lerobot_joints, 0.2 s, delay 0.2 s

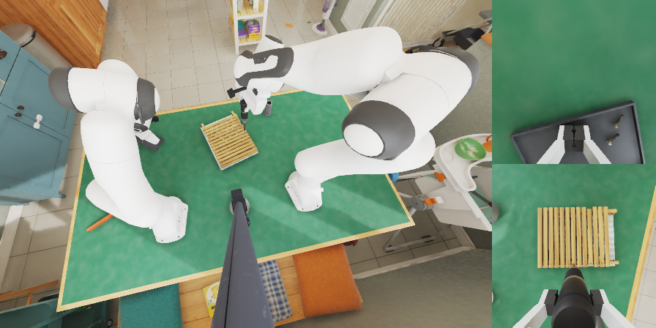R joints -1 -18 28 147 42 52 -105, 421 -113 271, -10 40 -91, 97 25 0, 36. L joints 36 36 -40 135 77 31 -122, 525 440 19, 11 -15 -98, -80 -60 0, 2. Camera -105 -11 887, 35 -7 -93, -21 -98 0
{"right_j1.pos": -0.6, "right_j2.pos": -17.8, "right_j3.pos": 27.8, "right_j4.pos": 146.8, "right_j5.pos": 41.7, "right_j6.pos": 52.1, "right_j7.pos": -105.5, "right_grip.pos": 45, "left_j1.pos": 35.7, "left_j2.pos": 35.8, "left_j3.pos": -39.8, "left_j4.pos": 135.2, "left_j5.pos": 76.7, "left_j6.pos": 31.4, "left_j7.pos": -122.3, "left_grip.pos": 2}

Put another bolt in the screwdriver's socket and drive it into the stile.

{"right_j1.pos": -0.6, "right_j2.pos": -17.6, "right_j3.pos": 27.8, "right_j4.pos": 147.1, "right_j5.pos": 41.9, "right_j6.pos": 51.6, "right_j7.pos": -105.9, "right_grip.pos": 0, "left_j1.pos": 35.7, "left_j2.pos": 35.8, "left_j3.pos": -39.8, "left_j4.pos": 135.2, "left_j5.pos": 76.7, "left_j6.pos": 31.4, "left_j7.pos": -122.3, "left_grip.pos": 4}
